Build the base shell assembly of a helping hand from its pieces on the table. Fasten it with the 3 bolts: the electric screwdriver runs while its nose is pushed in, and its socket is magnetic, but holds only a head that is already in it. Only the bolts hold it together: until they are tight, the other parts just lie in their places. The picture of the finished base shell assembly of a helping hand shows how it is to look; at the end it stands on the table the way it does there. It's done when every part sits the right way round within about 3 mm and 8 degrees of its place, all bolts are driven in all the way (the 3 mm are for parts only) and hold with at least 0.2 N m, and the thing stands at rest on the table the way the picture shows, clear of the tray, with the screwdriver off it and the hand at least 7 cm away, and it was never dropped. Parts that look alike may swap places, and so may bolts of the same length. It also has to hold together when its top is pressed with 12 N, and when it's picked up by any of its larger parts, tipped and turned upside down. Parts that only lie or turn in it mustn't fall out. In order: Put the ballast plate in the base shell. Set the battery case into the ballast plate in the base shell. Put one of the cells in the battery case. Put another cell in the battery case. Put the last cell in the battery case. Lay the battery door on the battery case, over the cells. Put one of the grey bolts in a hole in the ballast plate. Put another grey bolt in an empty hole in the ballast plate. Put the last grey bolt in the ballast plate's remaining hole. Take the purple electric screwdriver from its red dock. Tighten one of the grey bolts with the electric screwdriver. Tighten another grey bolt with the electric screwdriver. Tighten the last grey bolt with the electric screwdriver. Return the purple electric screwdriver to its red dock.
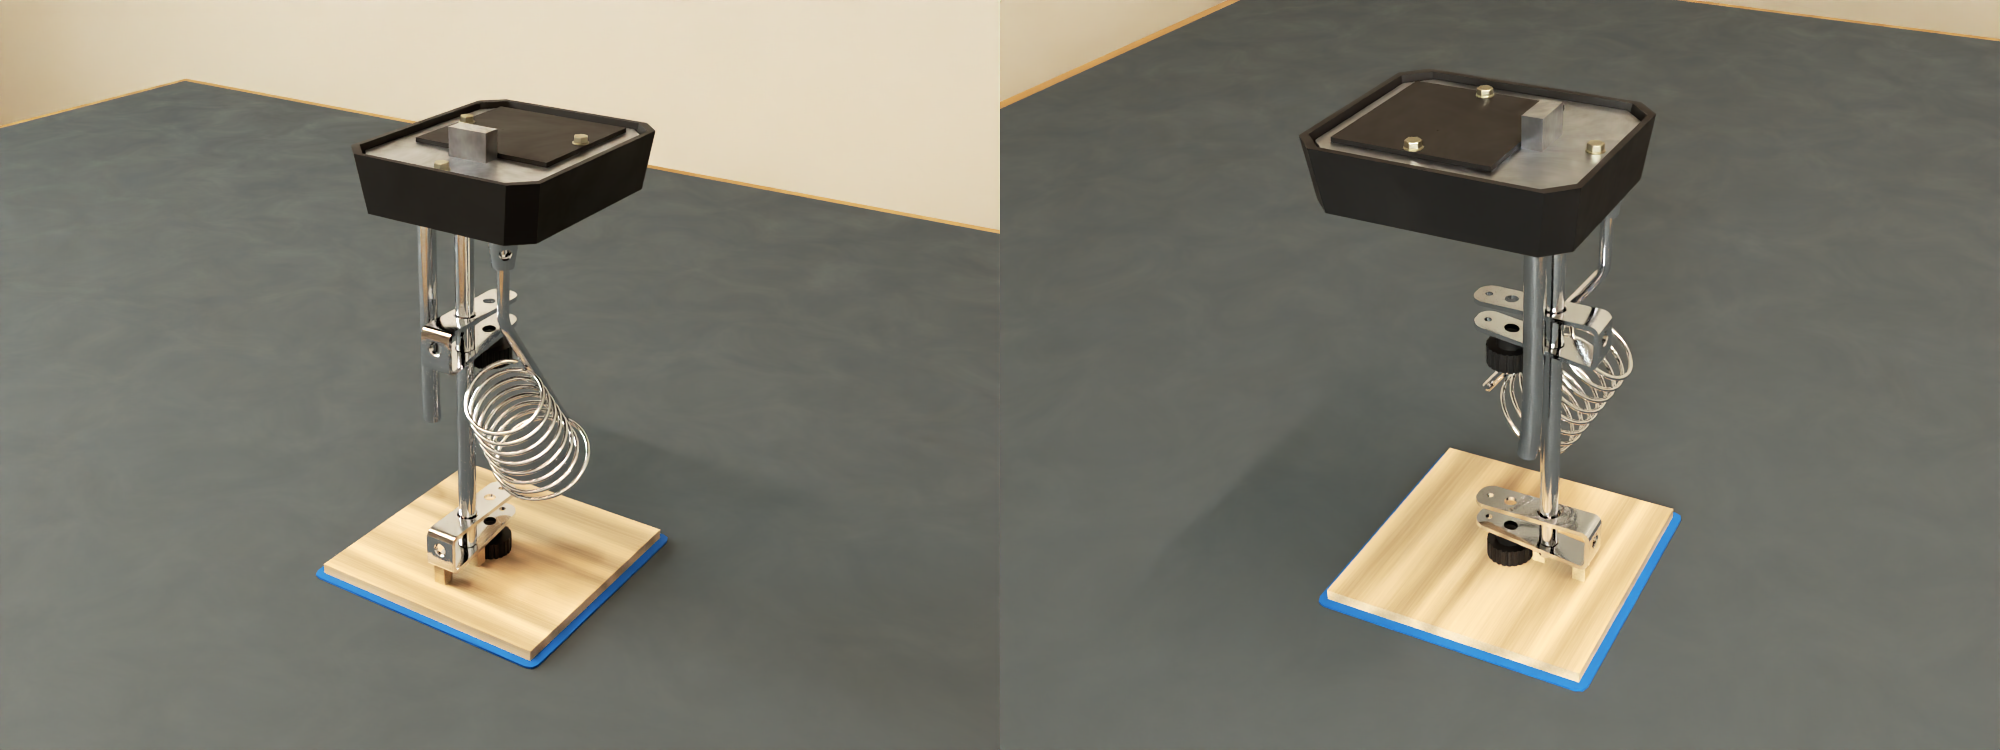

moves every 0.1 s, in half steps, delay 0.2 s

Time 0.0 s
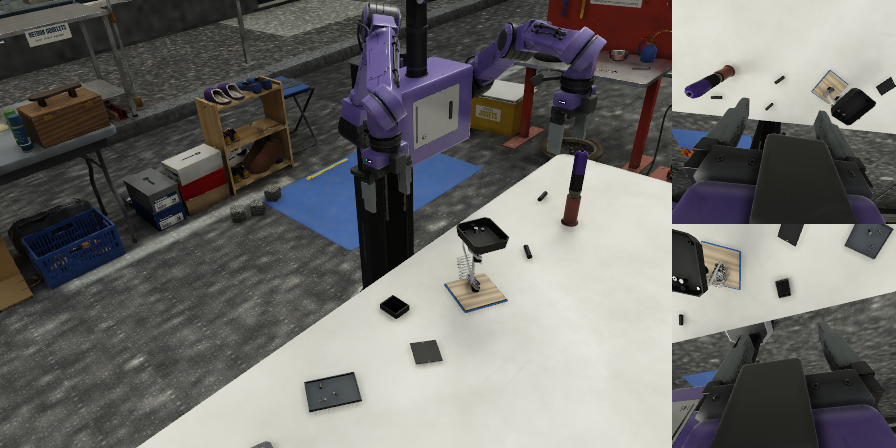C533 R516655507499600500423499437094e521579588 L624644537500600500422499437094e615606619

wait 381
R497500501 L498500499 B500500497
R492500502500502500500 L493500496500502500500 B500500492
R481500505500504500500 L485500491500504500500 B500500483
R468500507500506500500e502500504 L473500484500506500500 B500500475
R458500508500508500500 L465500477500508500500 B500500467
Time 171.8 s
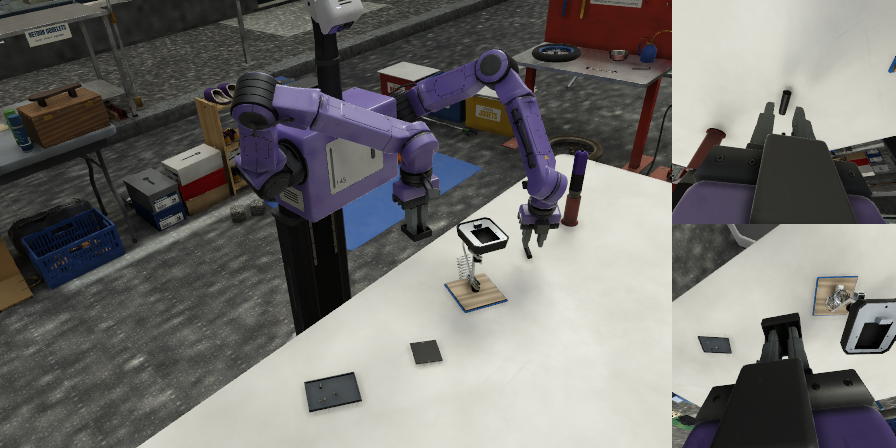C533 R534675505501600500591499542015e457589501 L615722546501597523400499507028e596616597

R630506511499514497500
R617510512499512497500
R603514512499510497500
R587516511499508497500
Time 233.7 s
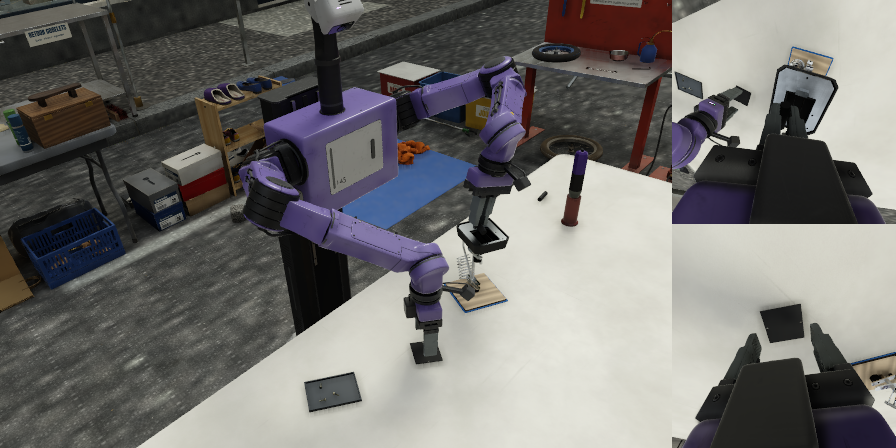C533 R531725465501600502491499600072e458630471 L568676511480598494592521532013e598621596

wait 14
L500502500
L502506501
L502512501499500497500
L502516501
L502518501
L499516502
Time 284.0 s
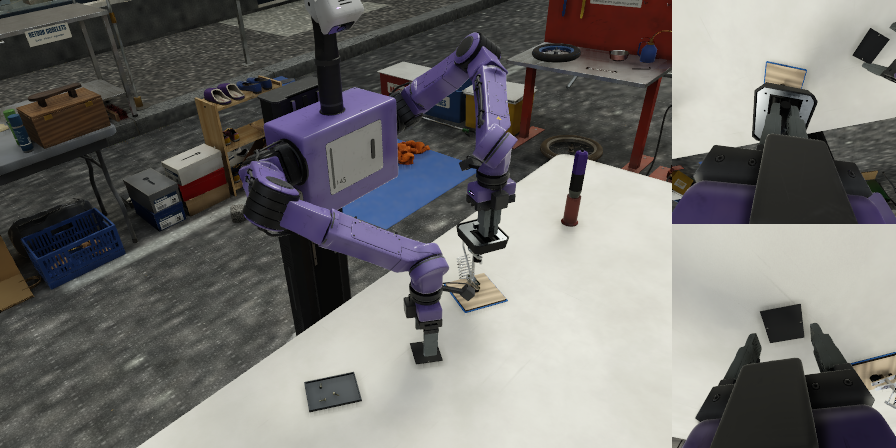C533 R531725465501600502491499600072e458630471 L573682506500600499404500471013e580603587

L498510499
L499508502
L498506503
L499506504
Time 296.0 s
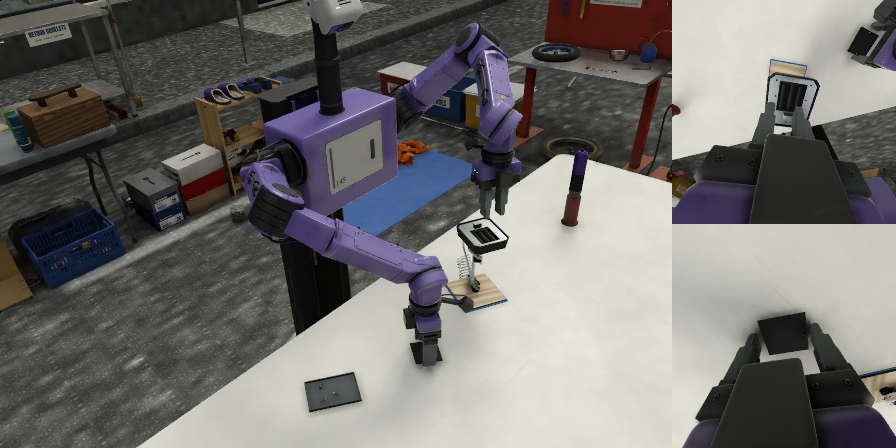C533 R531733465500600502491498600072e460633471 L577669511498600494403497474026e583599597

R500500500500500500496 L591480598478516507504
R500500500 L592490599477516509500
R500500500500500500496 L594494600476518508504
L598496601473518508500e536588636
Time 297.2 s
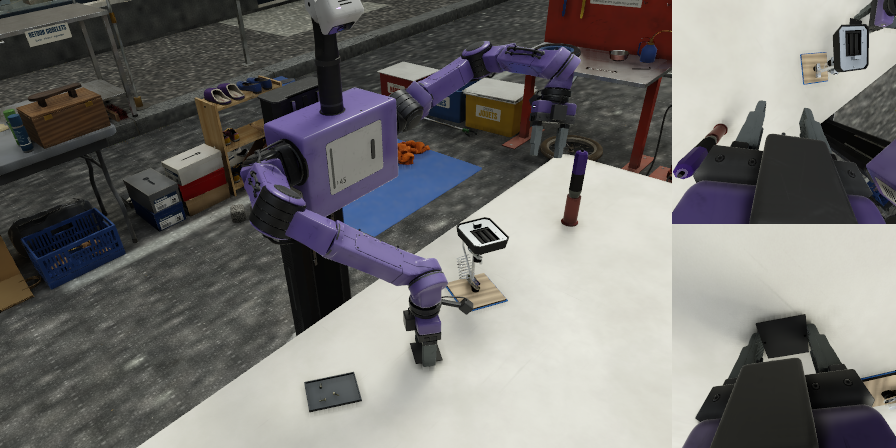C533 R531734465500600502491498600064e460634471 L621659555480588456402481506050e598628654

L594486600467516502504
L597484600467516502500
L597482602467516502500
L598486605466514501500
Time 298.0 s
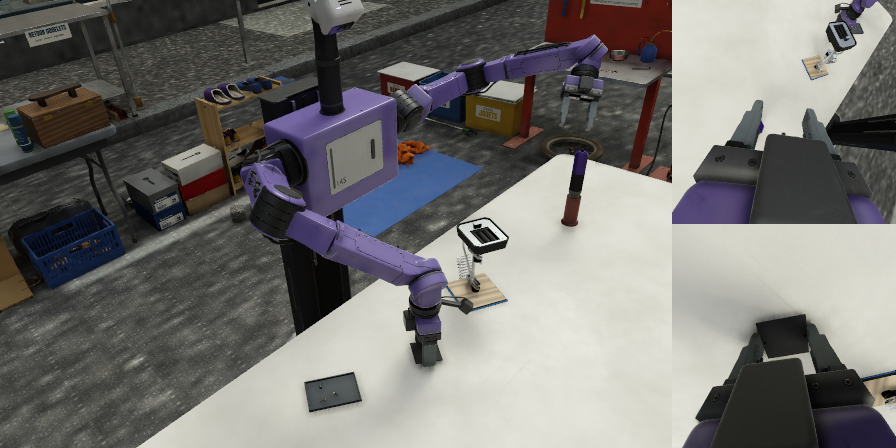C533 R531734465500600502491498600064e460634471 L650655586468566432406485530058e596641662

L553604550472508498497
L533626530473506496500
L519636515475506498500
L508634506478504497500
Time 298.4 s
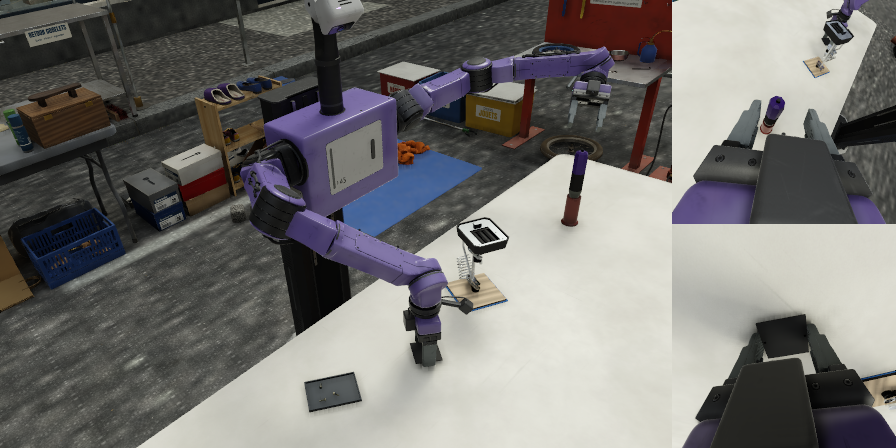C533 R531734465500600502491498600064e460634471 L661664597463554424408490538060e599640658

L503622502482504498500
L502608501485502497500
L499592502489502498500
L499576502
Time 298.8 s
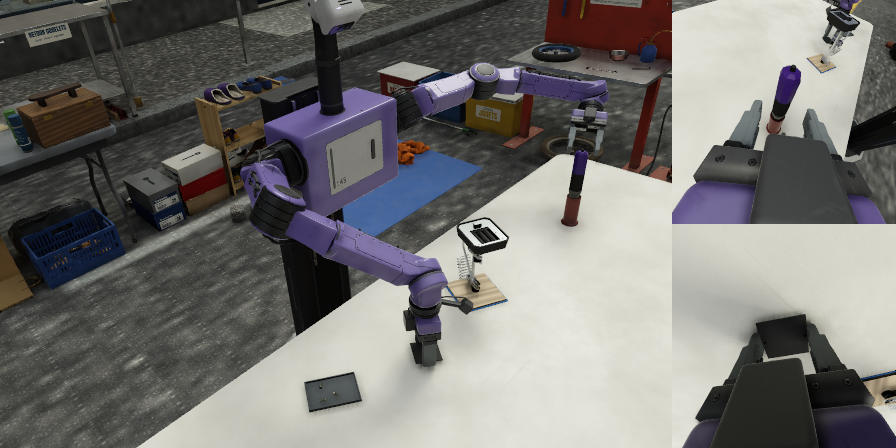C533 R531734465500600502491498600064e460634471 L663684599462545419409496541060e602644653

L501558503496500499500
L502536501
hold
hold
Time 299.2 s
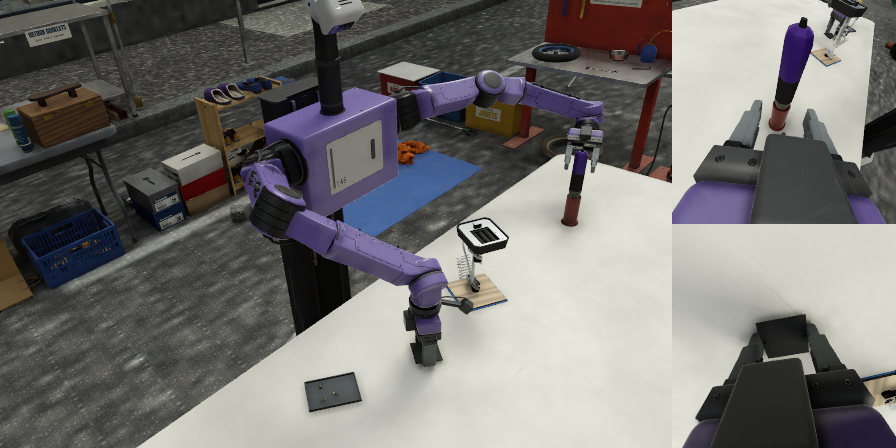C533 R531734465500600502491498600064e460634471 L663697599461541417409499542060e604648648

hold
hold
hold
hold
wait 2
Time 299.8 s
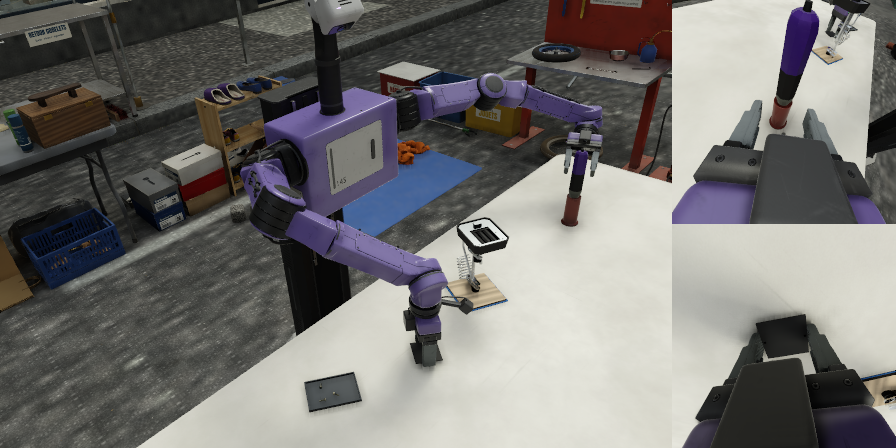C533 R531734465500600502491498600064e460634471 L663699599461540417409499542060e605650647

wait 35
R500496500
R500478500
R499454497
R498424499500508500500
R498400499500518500500
R498380499500530500500e471440514
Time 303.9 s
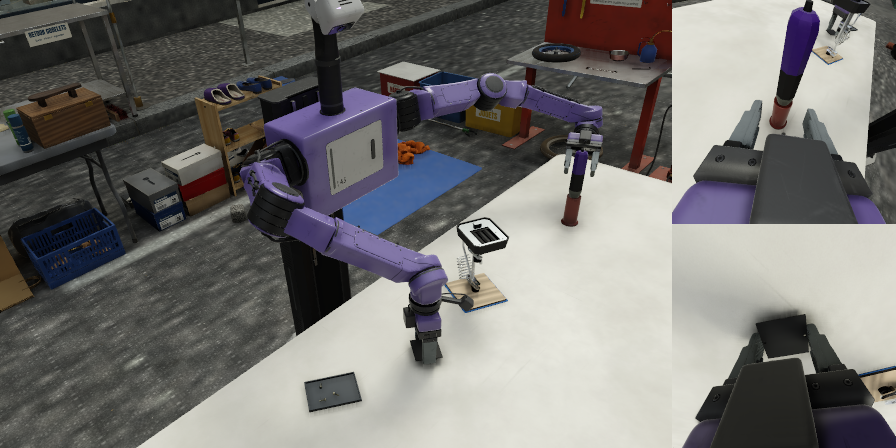C533 R531730465501600502491498600064e459633471 L663699599461540417409499542060e605650647

R500368500500540500500
R502358501500548500500
R504354505500554500500
R508354510502558501500
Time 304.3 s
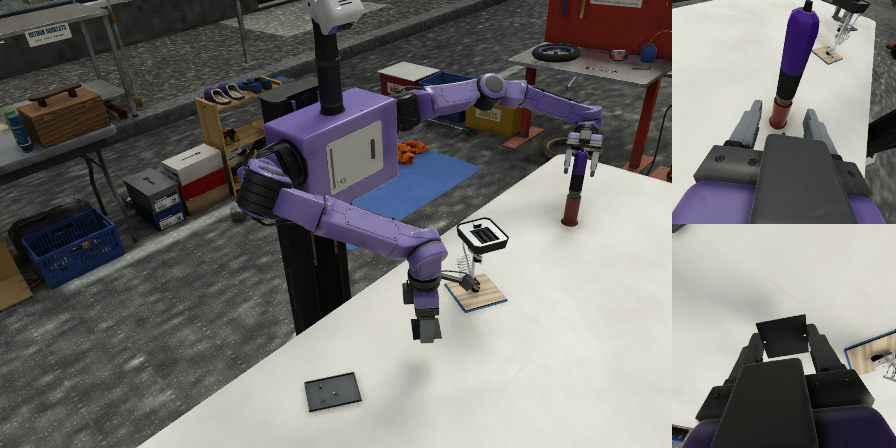C533 R531713465501600501506499600064e455624472 L663699599461540417409499542060e605650647

R513356516502562501500
R527368531502566501500
R543386551500568500500e531432550
R564414573500568500500
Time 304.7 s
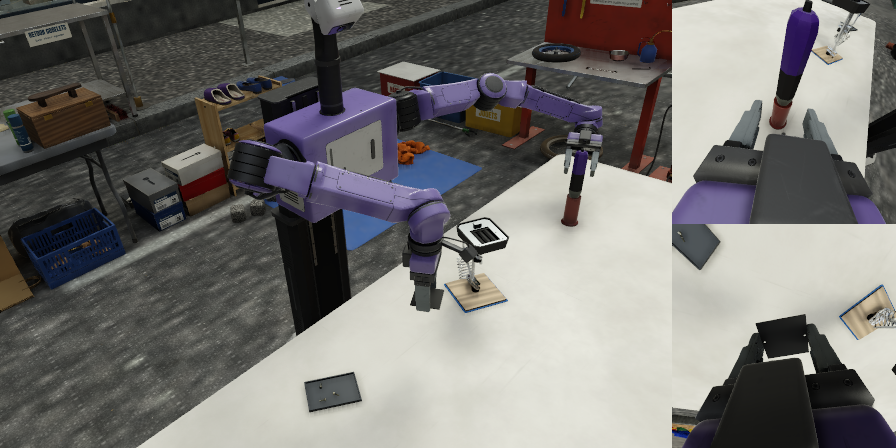C533 R532691466502600501536498593064e452612478 L663699599461540417409499542060e605650647

R579442590500568500500
R591470601500568500500
R598488605500566500500
R602498606501562498500
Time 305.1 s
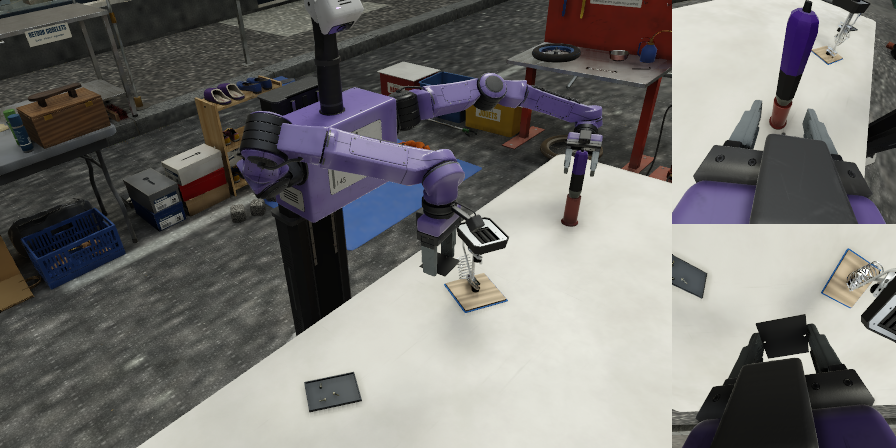C533 R541678477502600500566498575064e459602486 L663699599462540417409499542060e605650647

R602502606501558498500
R597506600501550498500
R588510591499544497500
R574512580499534497500
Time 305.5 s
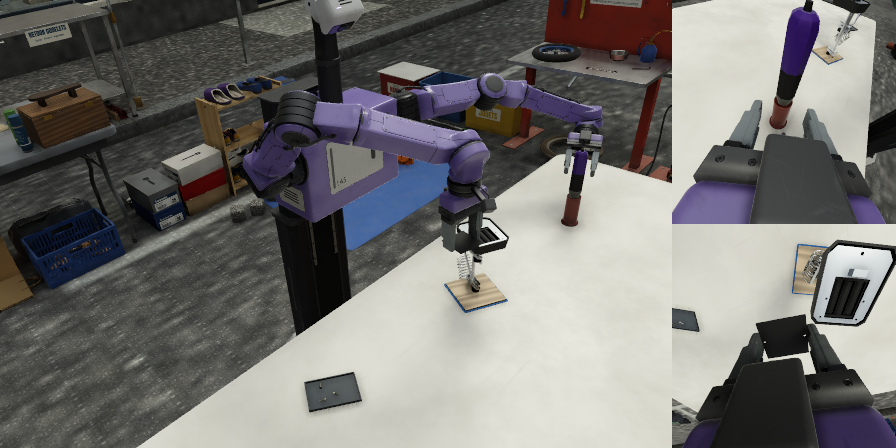C533 R556677493502600500587499549064e474598497 L663699599462540417409499542060e605650647

R560516568499526497500
R546520550501518498500
R534522535501512498500
R521518519
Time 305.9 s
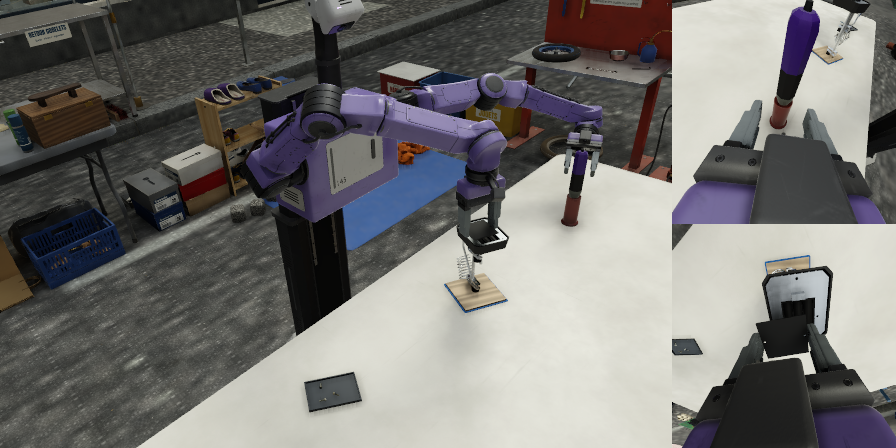C533 R568679506502600499595498532064e486600506 L663699599461540417409499542060e605650647

hold
hold
hold
hold
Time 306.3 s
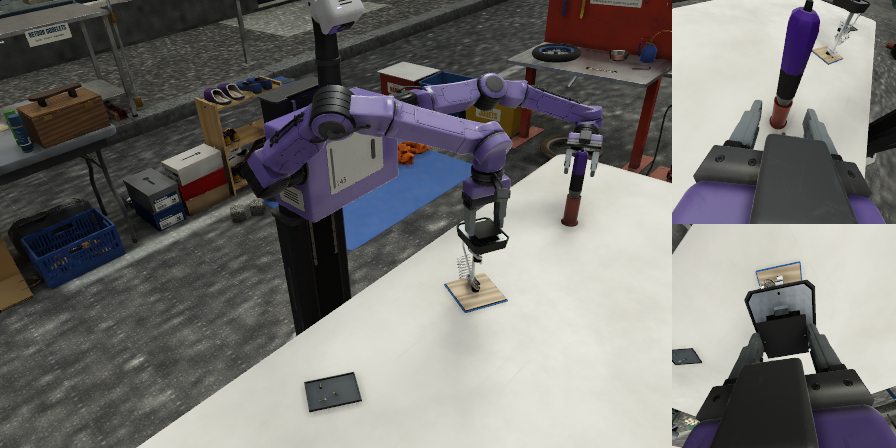C533 R571681509503600500596498528064e490602509 L663699599461540417409499542060e605650647

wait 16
R500502500
R501504498501502503500
R503508499
R503510499
R503512499
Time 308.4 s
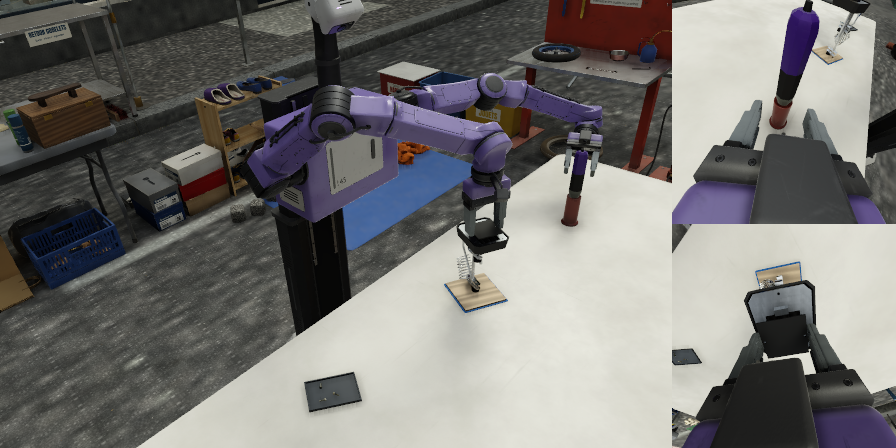C533 R571682509503600500596498528064e491602509 L663699599461540417409499542060e605650647

R503510502
R501510503
R499508504
R498508503
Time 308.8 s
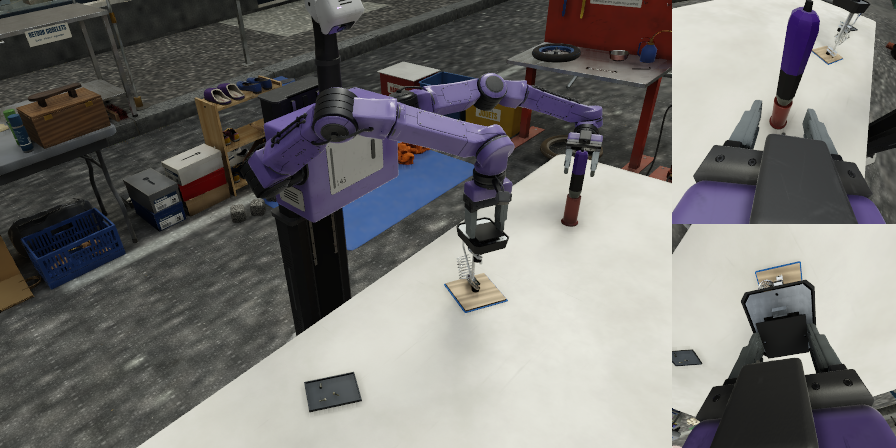C533 R572683509501600500596499528064e492603509 L663699599461540417409499542060e605650647

R499508502
hold
R498506499
R498506499
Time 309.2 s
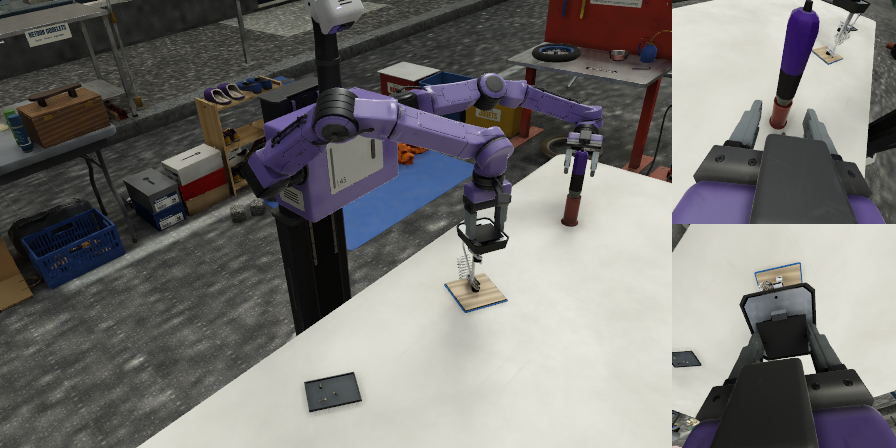C533 R572685509501600500596499528064e492603509 L663699599461540417409499542060e605650647

hold
R498506499
R498506499
R498506499
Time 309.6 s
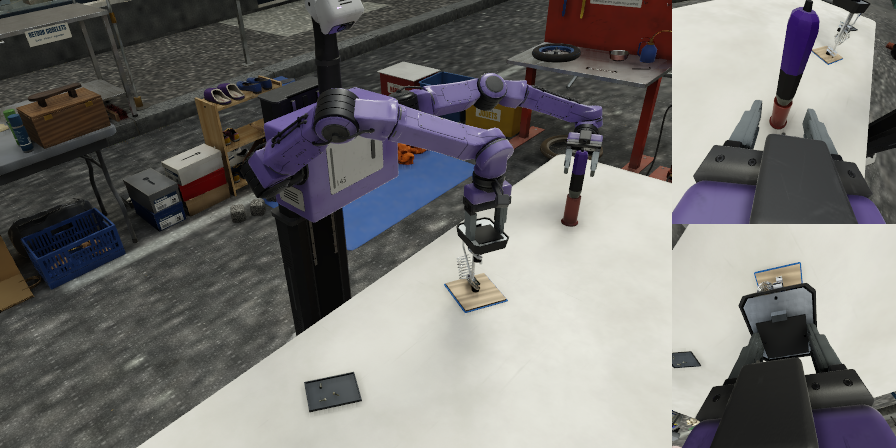C533 R572685509501600500596499528064e492604509 L663699599461540417409499542060e605650647

R498500499
hold
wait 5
R498500499500500500514
hold
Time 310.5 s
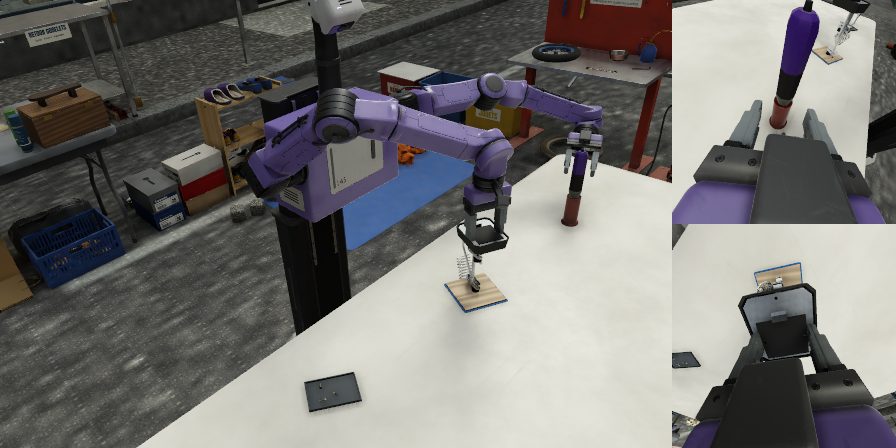C533 R572686509501600500596499528064e492604509 L663699599461540417409499542060e605650647

R498500499500500500497
R497508498499500502487
R500506500
hold
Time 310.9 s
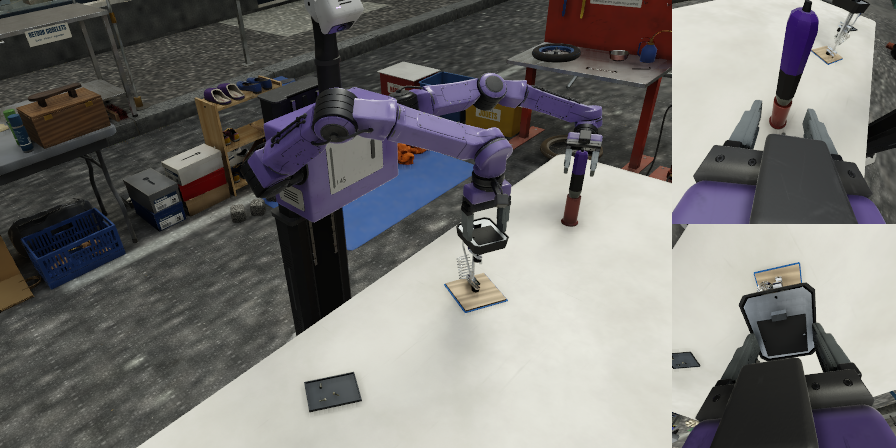C533 R571685509502600500596498528076e492603509 L663699599461540417409499542060e605650647

hold
hold
hold
hold
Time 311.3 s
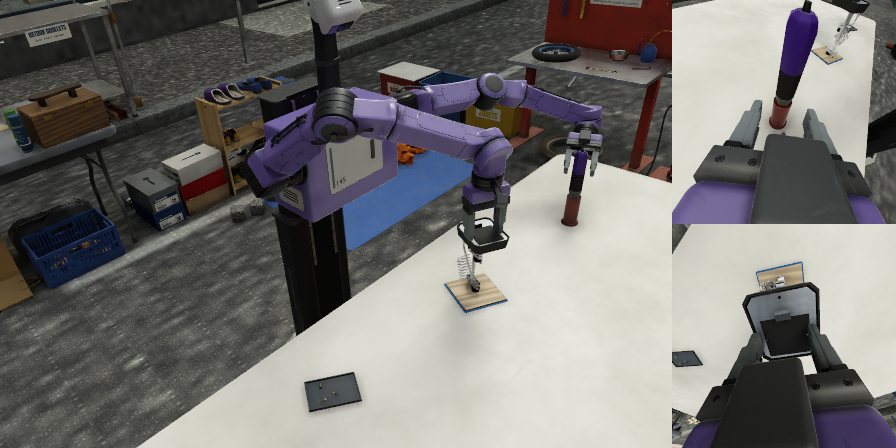C533 R571685509501600499596499528066e492603509 L663699599461540417409499542060e605650647

hold
hold
hold
hold
hold
hold
hold
hold
hold
hold
R504504501501500498500
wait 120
R504494501
R504472501
R504444498501498498503
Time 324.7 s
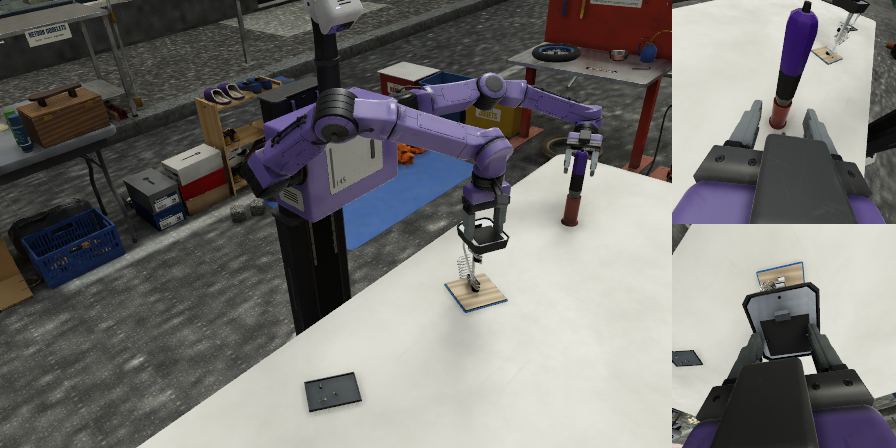C533 R571685509500600499596500528065e492604509 L663699599461540417409499542060e605650647

R496412492501494498500
R476408479501490498488
R446424458502484501500
R420458440501480503487
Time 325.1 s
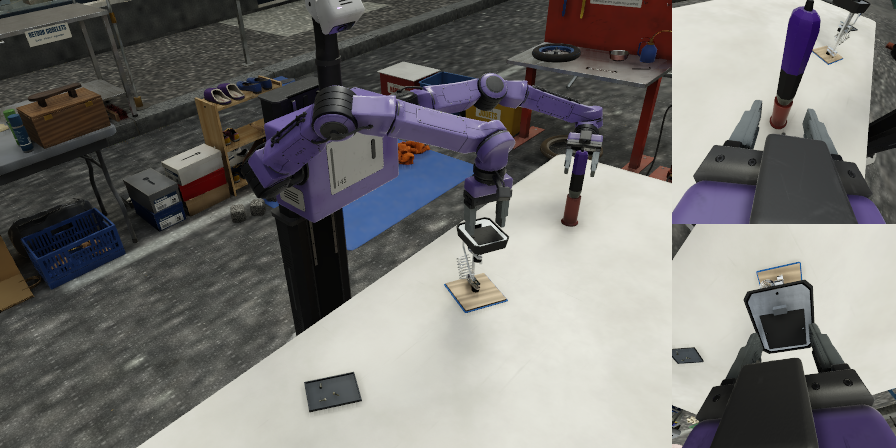C533 R571679509501600500596499529068e491602510 L664699599461540417409499542060e605650647

R403496429502478504500
R395530426502476504493
R391554426502474504500
R388566426502472504493
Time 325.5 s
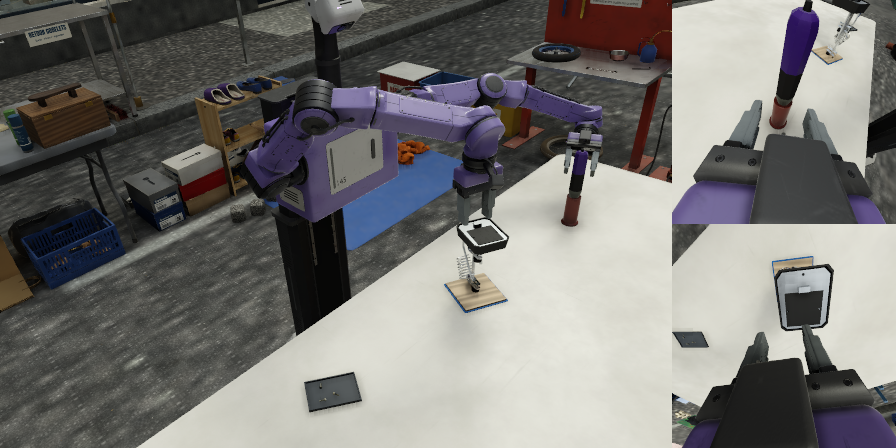C533 R562670502501600500593499537050e481597505 L663699599461540417409499542060e605650647

R388568426502470504500
R389568425502470504494
R389568425502468504500
R389570425504468505493
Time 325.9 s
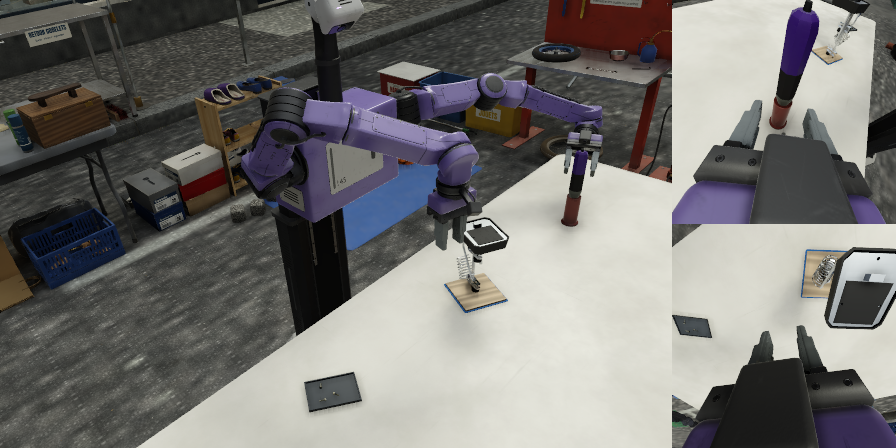C533 R545678490499600501587500550036e468597495 L663699599461540417409499542060e605650647

R391570426504466505500
R393570427504466505493
R393570427503468502500e413552453
R391570426503468502495
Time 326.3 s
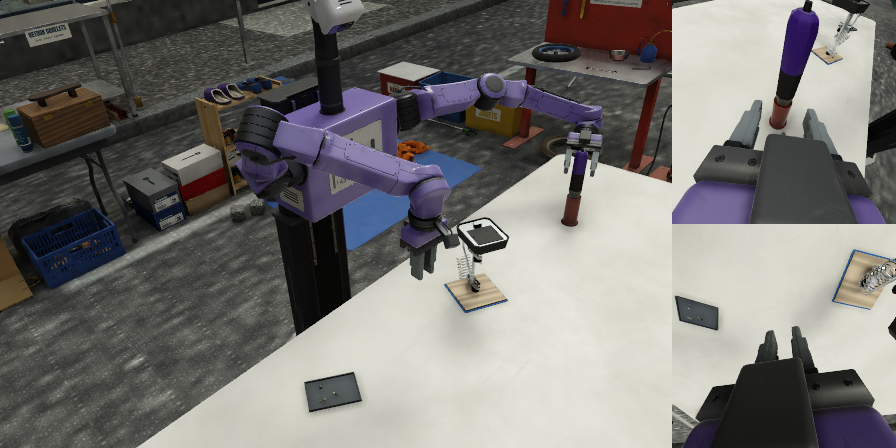C533 R529689478497600503577501564023e455601486 L663699599461540417409499542060e605650647

R392570424503468502500
R390570423502470504500
R389570425502470504500
R388570426502472504500
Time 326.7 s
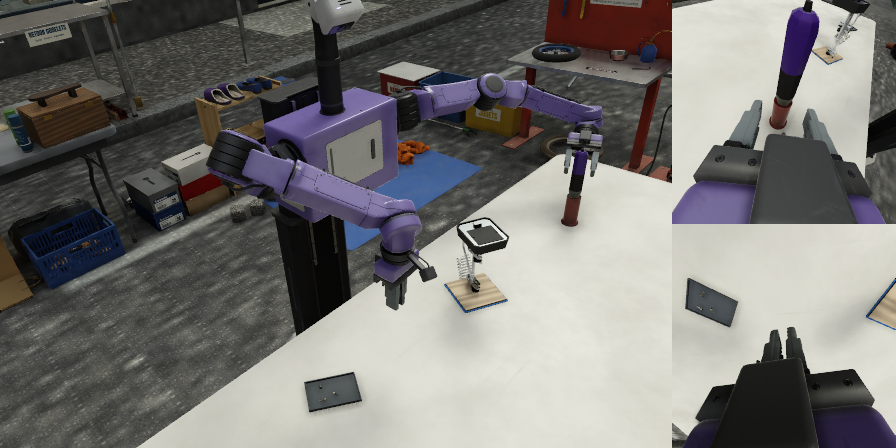C533 R513699467496600504565500576011e441609479 L663699599461540417409499542060e605650647

R389568425503474502500e418566485
R394566425503476502500
R400564427503480502500
R413562436501482503500
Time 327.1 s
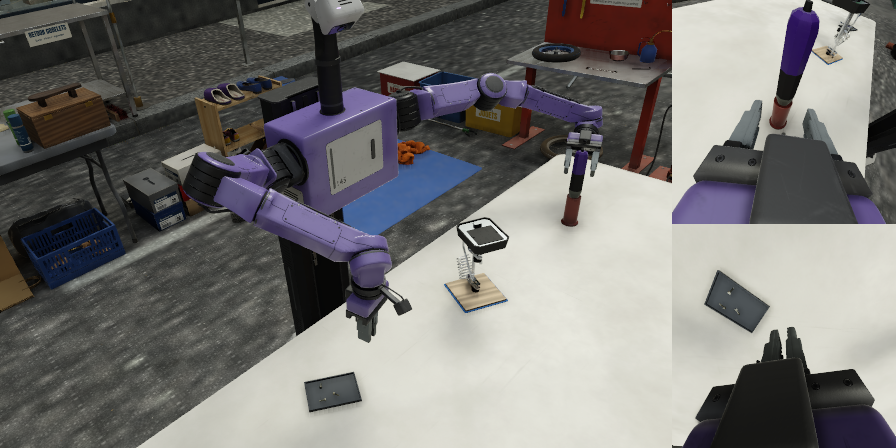C533 R496710455494600505552499585011e429618476 L663699599461540417409499542060e605650647

R425558447501486503500
R442552458
R459548472500494500500
R476536481
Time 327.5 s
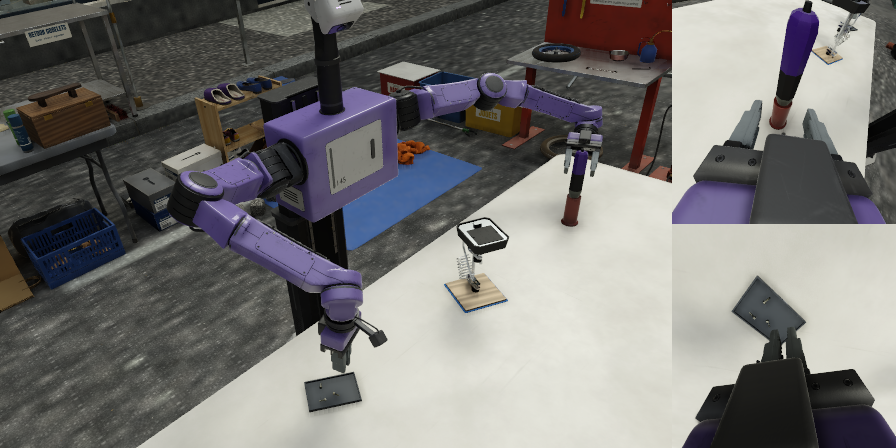C533 R482720444492600505543499590011e420627475 L663699599461540417409499542060e605650647

R487524491500498500500
hold
hold
hold
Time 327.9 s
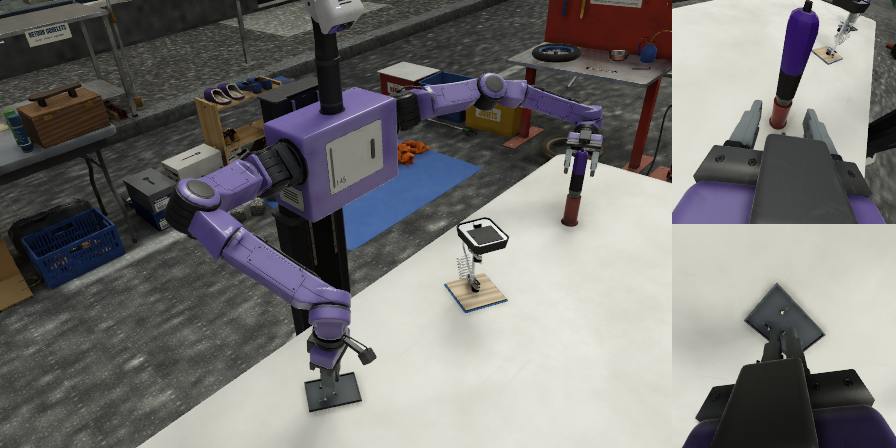C533 R477726441492600506541498591011e418630475 L663699599461540417409499542060e605650647

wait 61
R500502500
R500506500
R500510500
R498514499
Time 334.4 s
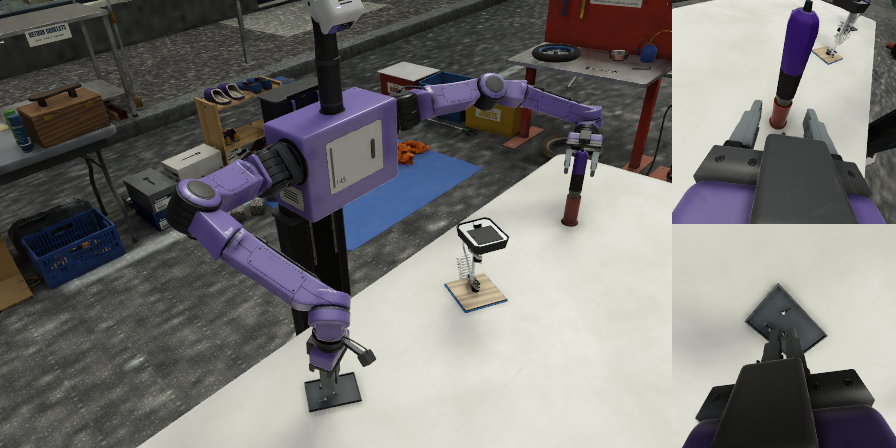C533 R477726441492600505541498591011e418630475 L663699599461540417409499542060e605650647

R498514499
R498516499
R497516501
R494516501
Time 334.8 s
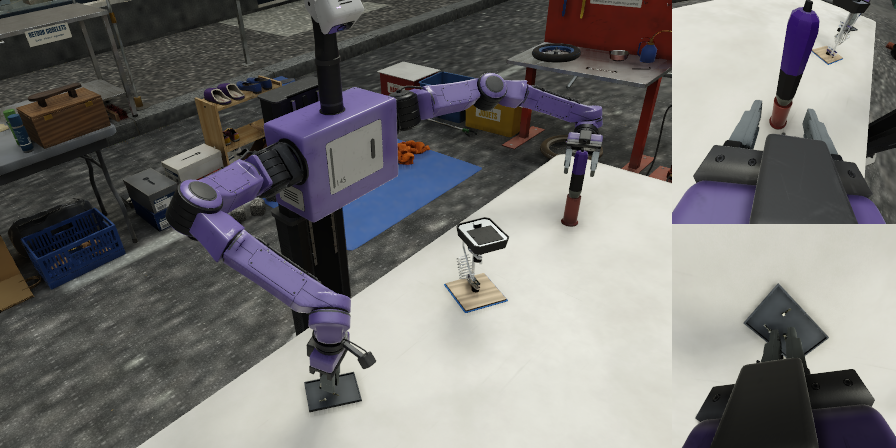C533 R476728440492599506541498591011e419631474 L663699599461540417409499542060e605650647

R494516501
R496514499
R497512501
R498510499
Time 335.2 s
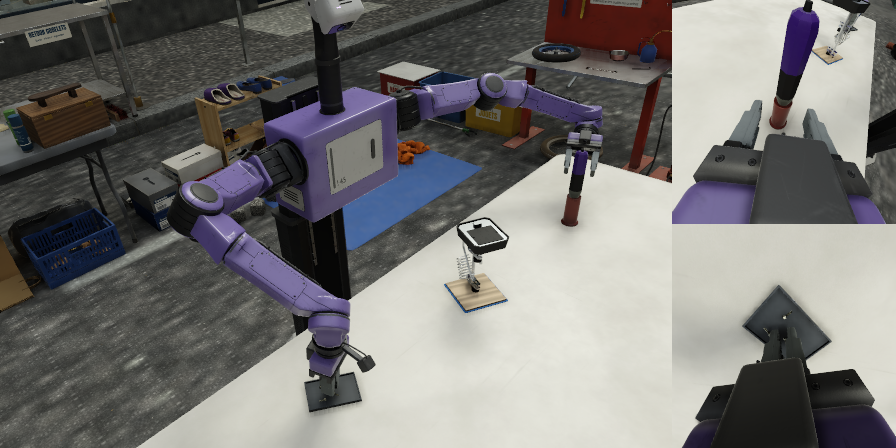C533 R476731441492599505541498591011e419631474 L663699599461540417409499542060e605650647

R500508500
R500508500
R500508500
R497506501
